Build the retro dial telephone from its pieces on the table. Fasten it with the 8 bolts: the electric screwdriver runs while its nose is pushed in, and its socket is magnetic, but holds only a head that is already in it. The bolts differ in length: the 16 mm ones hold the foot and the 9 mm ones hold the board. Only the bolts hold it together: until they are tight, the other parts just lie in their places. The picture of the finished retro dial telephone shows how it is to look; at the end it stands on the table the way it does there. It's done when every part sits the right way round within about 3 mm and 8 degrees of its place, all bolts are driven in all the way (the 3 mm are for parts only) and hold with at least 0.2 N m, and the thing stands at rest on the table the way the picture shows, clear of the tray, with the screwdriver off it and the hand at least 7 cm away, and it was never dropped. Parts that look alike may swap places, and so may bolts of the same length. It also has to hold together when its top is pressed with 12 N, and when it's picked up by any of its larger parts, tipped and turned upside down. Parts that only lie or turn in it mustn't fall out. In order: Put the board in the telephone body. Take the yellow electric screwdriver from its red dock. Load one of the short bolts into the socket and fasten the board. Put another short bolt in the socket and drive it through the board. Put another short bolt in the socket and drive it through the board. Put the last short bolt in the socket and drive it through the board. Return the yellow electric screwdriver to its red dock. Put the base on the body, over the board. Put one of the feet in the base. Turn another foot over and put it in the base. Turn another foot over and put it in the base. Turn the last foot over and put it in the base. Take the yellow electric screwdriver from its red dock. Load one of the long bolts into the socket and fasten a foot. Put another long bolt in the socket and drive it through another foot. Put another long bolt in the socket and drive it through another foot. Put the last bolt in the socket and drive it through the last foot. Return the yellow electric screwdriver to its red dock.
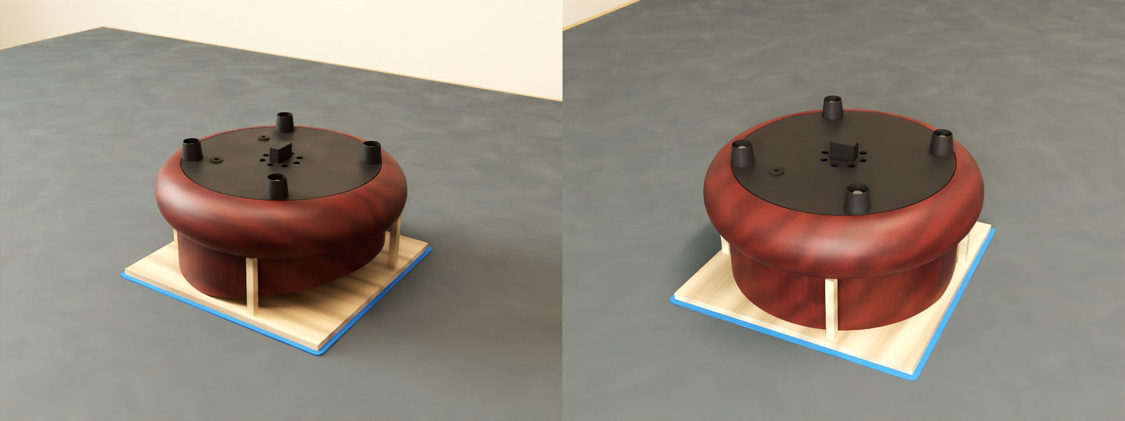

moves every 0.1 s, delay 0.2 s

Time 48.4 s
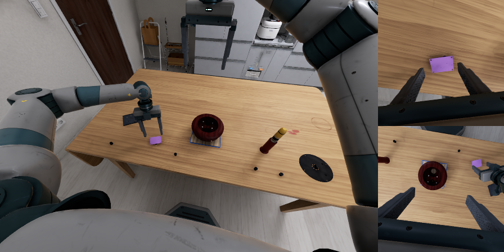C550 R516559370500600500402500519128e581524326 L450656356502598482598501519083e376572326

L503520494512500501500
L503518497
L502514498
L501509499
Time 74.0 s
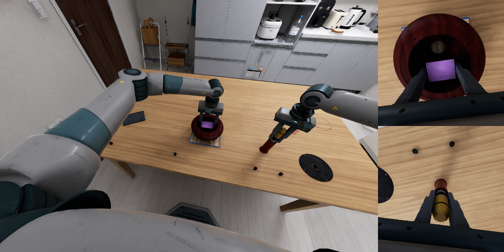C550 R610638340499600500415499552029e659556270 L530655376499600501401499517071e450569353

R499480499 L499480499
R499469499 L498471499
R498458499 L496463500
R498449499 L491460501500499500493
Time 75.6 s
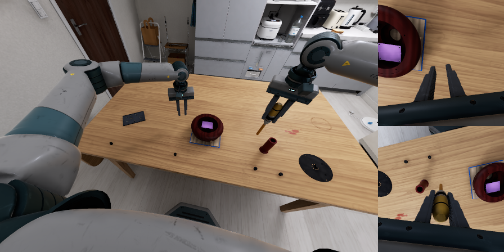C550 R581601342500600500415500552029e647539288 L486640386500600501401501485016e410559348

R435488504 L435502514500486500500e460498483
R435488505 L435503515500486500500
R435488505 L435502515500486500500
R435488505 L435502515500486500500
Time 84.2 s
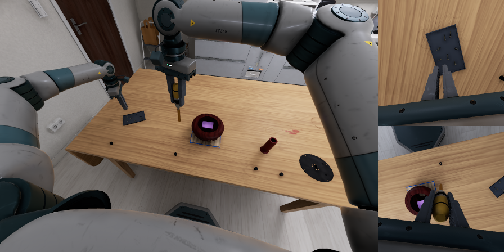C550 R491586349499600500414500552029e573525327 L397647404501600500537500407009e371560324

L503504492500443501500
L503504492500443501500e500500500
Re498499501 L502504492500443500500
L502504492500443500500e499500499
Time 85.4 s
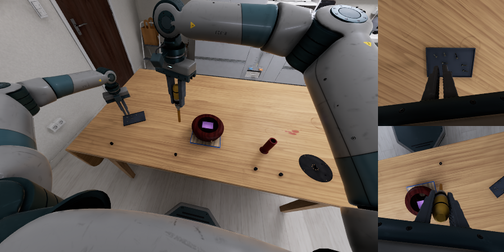C550 R491587349500600500414500552029e573525327 L398653397500600500578500563009e368563320

L502504492500443500500e499501499
L502504492500443500500
L502503492500445500500
L502503492500447500500
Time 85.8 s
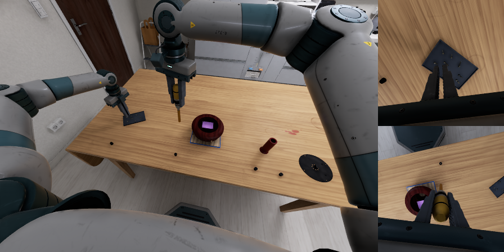C550 R491587349499600500414500552029e573525327 L399654395501600500527500596009e367563319

L502502493500455500500
L502502495500466500500
L502501496500479500500
L501500498
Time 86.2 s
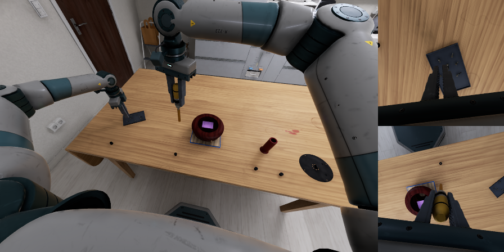C550 R491587349499600500414500552029e573524327 L399655393501600500475500597009e366563318

hold
hold
hold
hold
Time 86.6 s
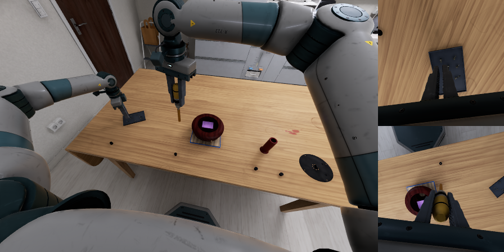C550 R491587349499600500414500552029e573525327 L399656393501600500467501594009e366564318

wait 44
L501502499500499500500
L501507499
L501515499
L501521499500499501500
L501521499
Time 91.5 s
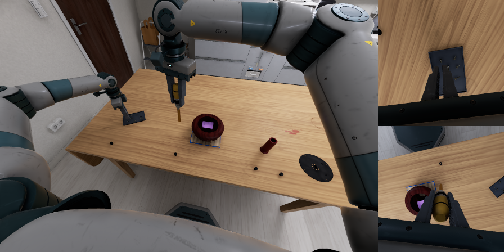C550 R491587349499600500414500552029e573525327 L399658393501600499466501594009e366564318

L500517499
L500509499501499500500
hold
L501500499
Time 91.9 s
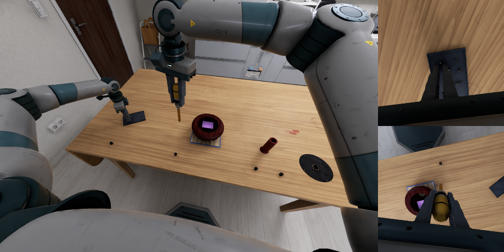C550 R491587349499600500414500552029e573524327 L399664393500600499465501594009e368567319

hold
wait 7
L501500499
L501501499
L501502498
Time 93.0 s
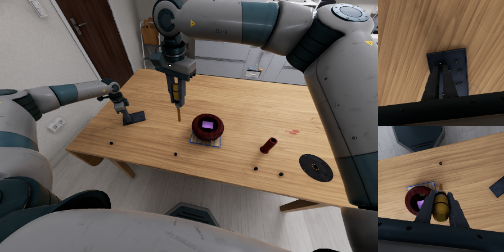C550 R491587349499600500414500552029e573525327 L399664393501600500465500594009e367567319

L500502498
L500503498
L500503499
L501503499
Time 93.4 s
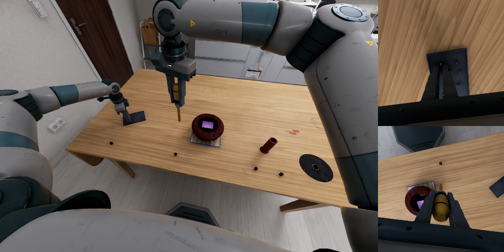C550 R491587349499600500414500552029e573525327 L399666393501600500465500594009e368568319

L501498499
hold
hold
hold
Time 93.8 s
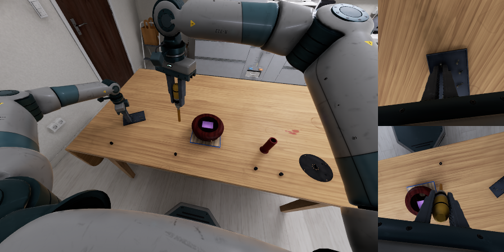C550 R491587349499600500414500552029e573525327 L399666393500600500465500594009e368568319

hold
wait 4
L501499499500500500503
L501499499500500500503
L501499499500500500495
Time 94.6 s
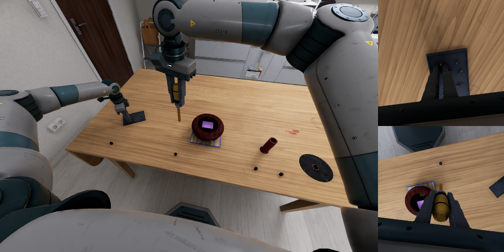C550 R491587349499600500414500552029e573525327 L399666393501600500465500594009e368568319

hold
hold
L500499499
L499498498
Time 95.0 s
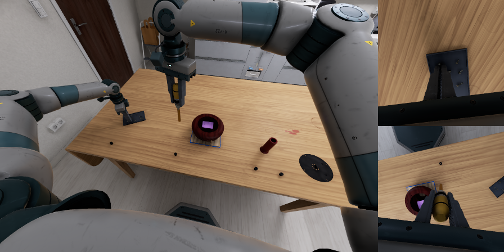C550 R491587349499600500414500552029e573525327 L399666393501600500465500594004e368568319

L498498498
L497498498500500500495
L498498498
hold
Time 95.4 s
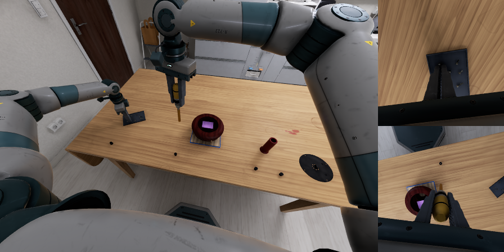C550 R491587349499600500414500552029e573525327 L399666393501600500465500594004e367568319

hold
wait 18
L501496499
L501493499
L503487498500503499500
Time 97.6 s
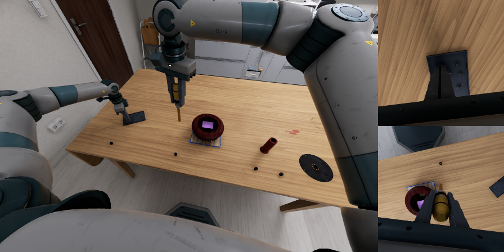C550 R491587349499600500414500552029e573525327 L398666393501600500465501594002e367568319

L507481496500507498500
L516479492500517494500
L527480487500528490500
L536483482501538486500
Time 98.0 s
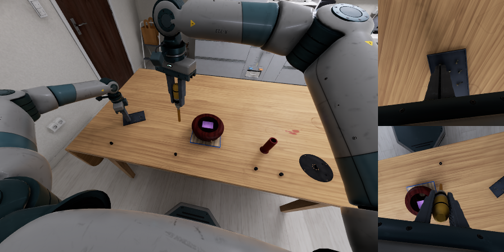C550 R491587349499600500414500552029e573524327 L399662393502600500469501595002e366566317

L542484480502544483500
L544486478504547481500
L545486479506548480500
L546486478509548479500
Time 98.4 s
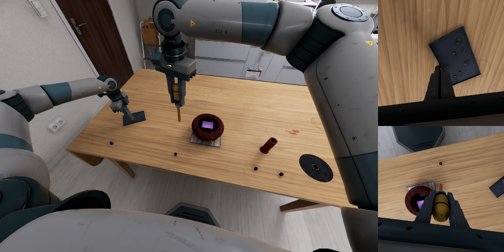C550 R491587349499600500414500552029e573525327 L410657388516599497509501600002e363566315

L546486478512548479500
L546485477514547478500
L545485477516546478500e497506494
L545484478519545477500
